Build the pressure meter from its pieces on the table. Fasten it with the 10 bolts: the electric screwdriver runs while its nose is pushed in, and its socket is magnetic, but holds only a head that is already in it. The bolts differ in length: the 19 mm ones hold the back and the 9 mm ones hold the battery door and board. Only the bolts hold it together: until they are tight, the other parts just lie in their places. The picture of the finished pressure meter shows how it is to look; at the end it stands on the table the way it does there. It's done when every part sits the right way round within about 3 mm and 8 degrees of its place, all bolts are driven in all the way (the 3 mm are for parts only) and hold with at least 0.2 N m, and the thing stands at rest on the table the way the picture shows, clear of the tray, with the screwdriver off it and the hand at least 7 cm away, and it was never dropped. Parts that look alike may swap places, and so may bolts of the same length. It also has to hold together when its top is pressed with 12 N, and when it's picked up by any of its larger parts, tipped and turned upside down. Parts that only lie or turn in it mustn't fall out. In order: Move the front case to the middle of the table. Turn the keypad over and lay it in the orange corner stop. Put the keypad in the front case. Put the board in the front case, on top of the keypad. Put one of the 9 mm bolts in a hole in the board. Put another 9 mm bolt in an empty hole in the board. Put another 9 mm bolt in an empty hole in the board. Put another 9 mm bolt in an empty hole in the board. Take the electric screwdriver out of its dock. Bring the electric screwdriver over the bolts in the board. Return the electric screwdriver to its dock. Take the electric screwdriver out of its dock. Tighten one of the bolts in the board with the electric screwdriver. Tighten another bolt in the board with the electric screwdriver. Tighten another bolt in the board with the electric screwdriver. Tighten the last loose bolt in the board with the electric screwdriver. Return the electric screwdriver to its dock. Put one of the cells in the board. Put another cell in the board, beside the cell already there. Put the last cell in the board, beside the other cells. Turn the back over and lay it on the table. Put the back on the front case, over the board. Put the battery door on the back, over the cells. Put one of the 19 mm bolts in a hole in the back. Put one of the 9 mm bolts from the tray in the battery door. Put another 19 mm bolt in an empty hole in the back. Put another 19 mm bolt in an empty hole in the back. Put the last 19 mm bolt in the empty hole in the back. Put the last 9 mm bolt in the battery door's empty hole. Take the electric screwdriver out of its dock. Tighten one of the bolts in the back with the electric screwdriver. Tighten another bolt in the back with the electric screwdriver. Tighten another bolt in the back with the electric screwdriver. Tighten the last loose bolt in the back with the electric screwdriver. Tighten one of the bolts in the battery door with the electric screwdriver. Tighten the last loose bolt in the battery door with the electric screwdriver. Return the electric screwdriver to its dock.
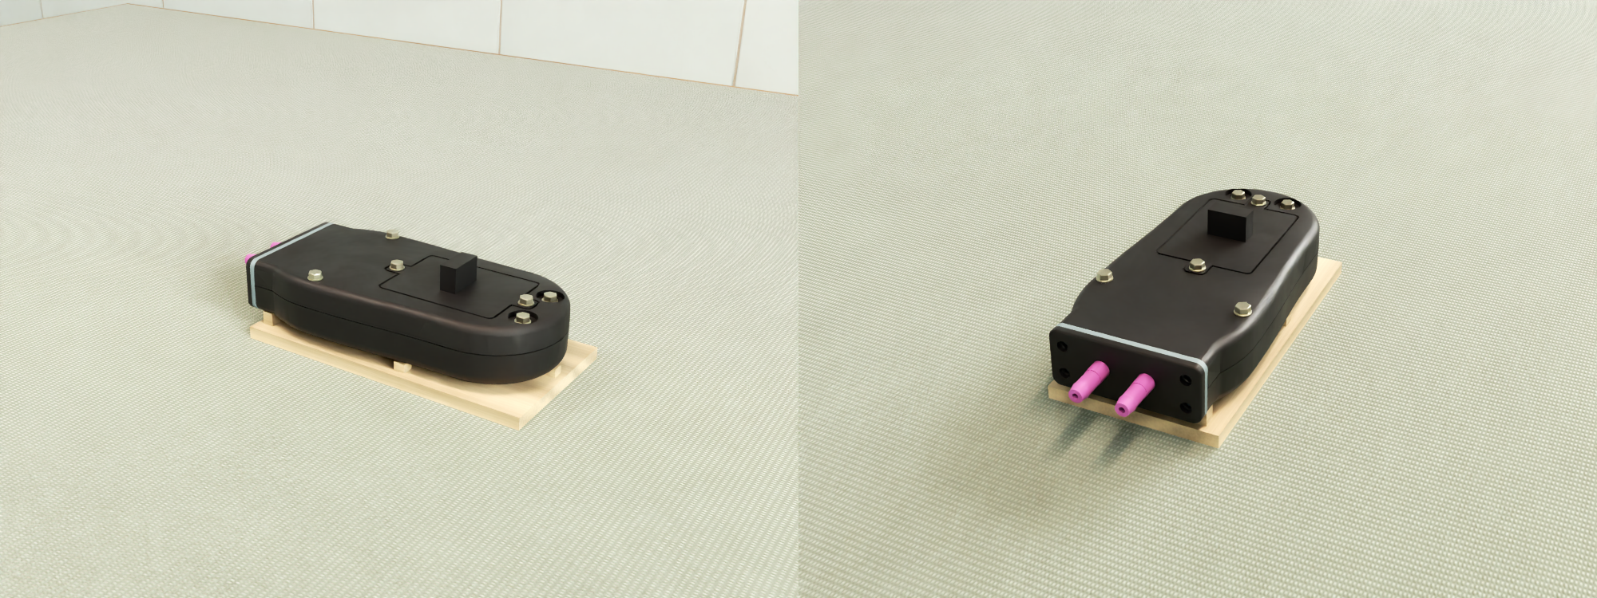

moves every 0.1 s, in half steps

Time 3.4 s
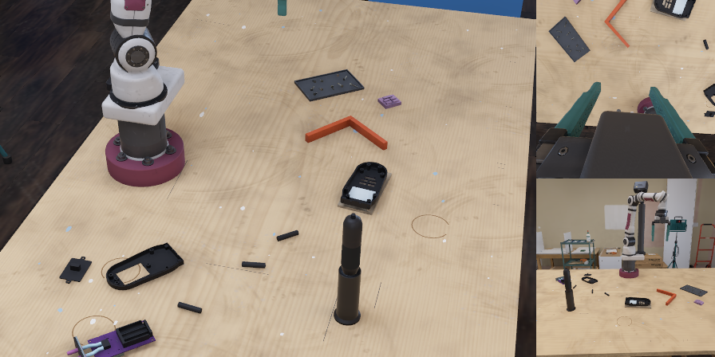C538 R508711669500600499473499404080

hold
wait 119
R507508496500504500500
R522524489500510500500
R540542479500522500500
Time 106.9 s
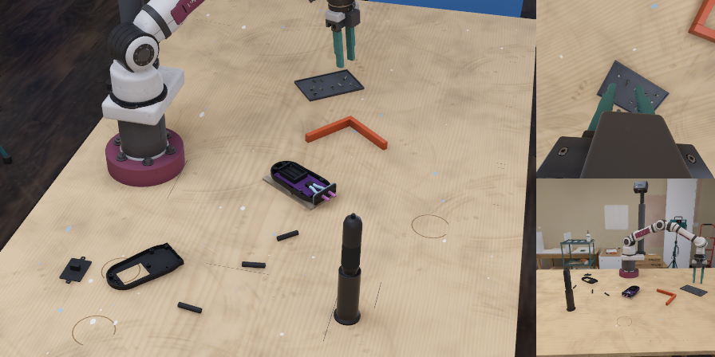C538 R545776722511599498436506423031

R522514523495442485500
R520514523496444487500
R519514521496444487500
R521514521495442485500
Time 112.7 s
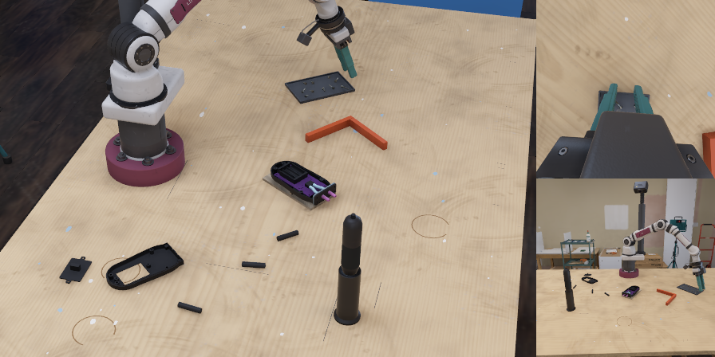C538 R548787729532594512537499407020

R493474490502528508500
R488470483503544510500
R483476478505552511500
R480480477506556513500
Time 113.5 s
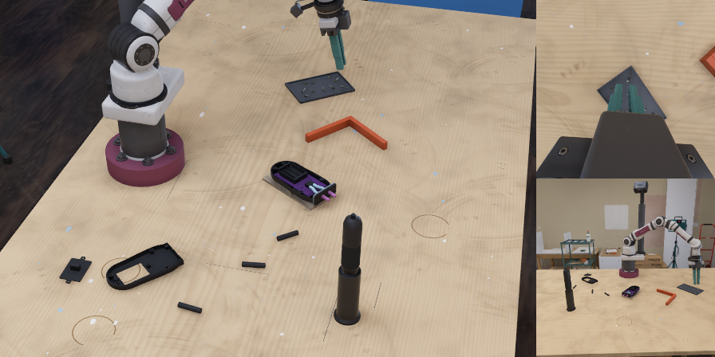C538 R541779722520598499463507407010

R484488482504556513500
R482486483506556513500
R482484483506556513500
R480484481506556513500
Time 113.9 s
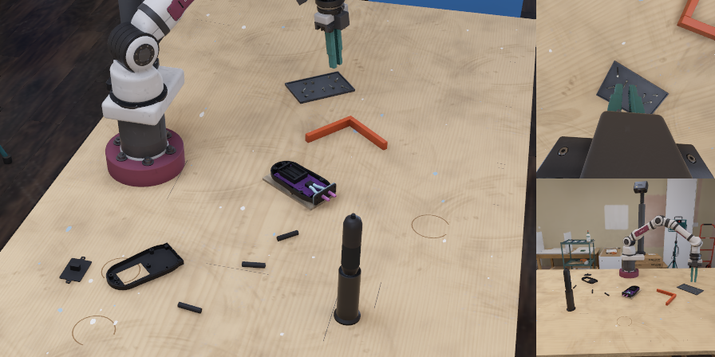C538 R538775718510600498429505430010

R479484479505556515500
R476486476504552513500
R473486475504546511500
R480490481502530508500
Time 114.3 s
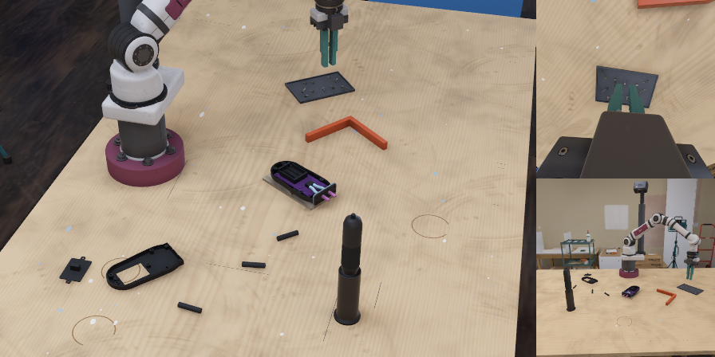C538 R533772713500600499408500460010

hold
hold
hold
R500500500500500500500
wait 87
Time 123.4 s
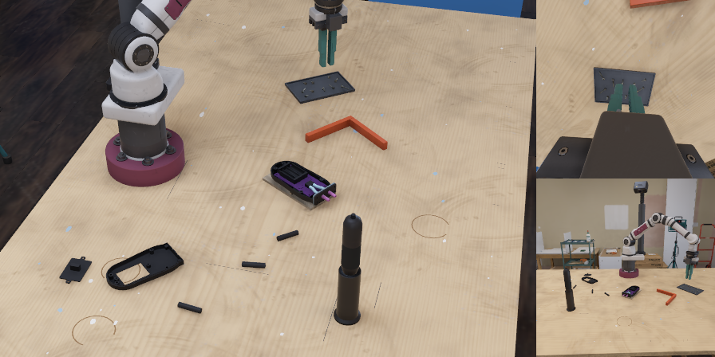C538 R532772713500600499407499462010

R499512504498504501500
R497530511497512499500
R495546516495518497500
R493554517493524498500
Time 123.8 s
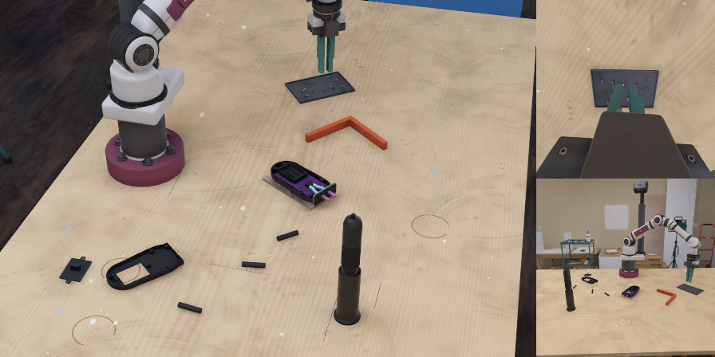C538 R531779716500600496404499471010

R497550516495522497500
R498542513497514499500
R499528509
hold
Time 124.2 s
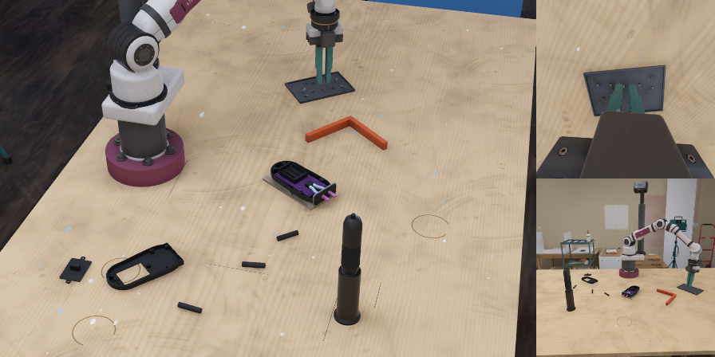C538 R531787718500600494402499480010

R500502500
hold
hold
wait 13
R501504504
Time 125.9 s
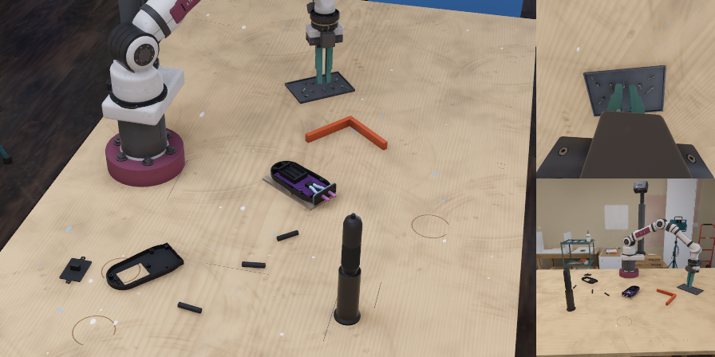C538 R531787718500600494402499480010

R500514513502494499500
R499522517502490499500
R500522513
R500520506
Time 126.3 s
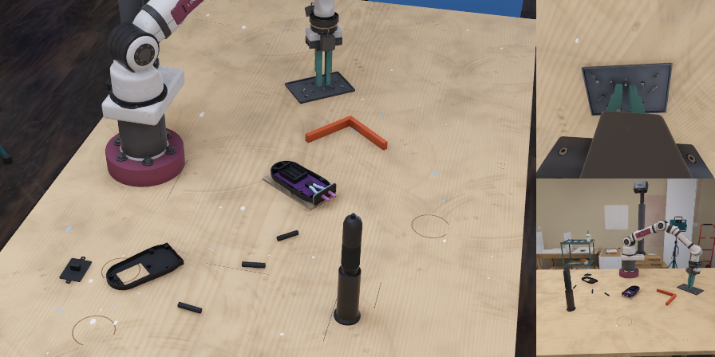C538 R531790720501600495403499475010

R501516502
R500512500
hold
R498502501500500500490
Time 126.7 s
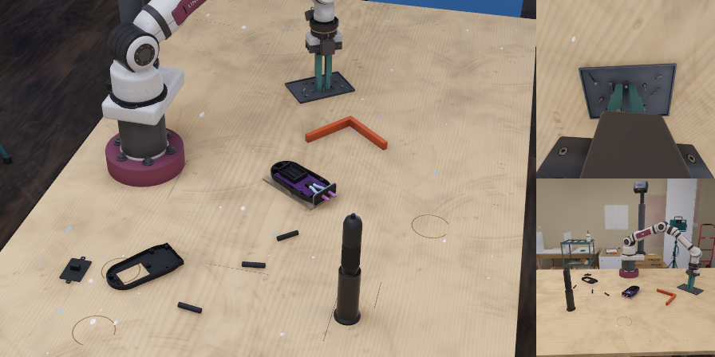C538 R531793720501600495403499475010

R500500500
hold
hold
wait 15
R497484497501496502500
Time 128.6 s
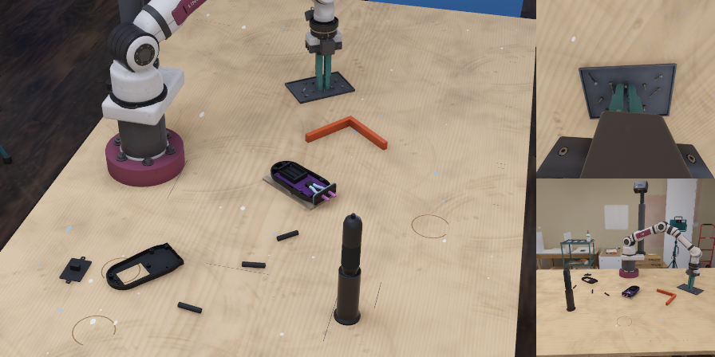C538 R531793720501600495403499475006

R496464493500490508500
R490458474501480516500
R484468448501472525500
R480478435503466530500
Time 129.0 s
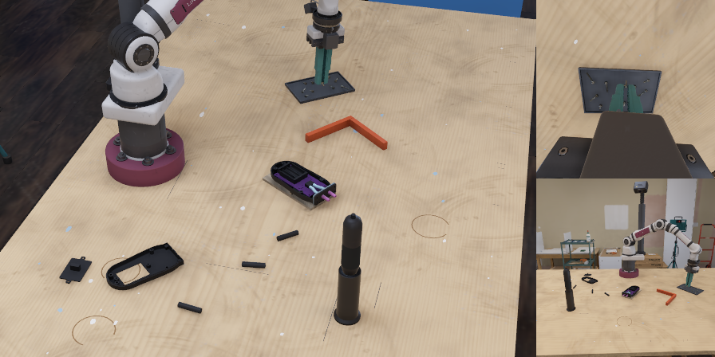C538 R529786715491600496408491463006

R477482434502462533500
R476484436502460533500
R476486436502460535500
R477488438503460537500
